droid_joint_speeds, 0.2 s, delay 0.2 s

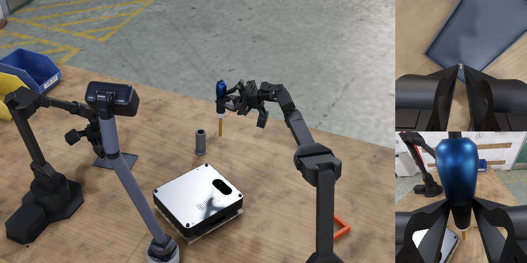R joints 36 19 67 66 63 105, 411 -14 345, -8 94 -33, 100 9 0, 29. L joints 10 -7 139 0 48 147, 305 427 30, 1 0 -100, -68 -73 0, 9. Camera -810 -521 1282, 70 34 -63, 42 -91 -2

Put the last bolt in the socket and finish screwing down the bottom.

[0.00, 0.00, 0.01, 0.00, 0.00, 0.00, 0.64, -0.01, 0.05, 0.04, -0.01, -0.07, 0.03, 0.87]
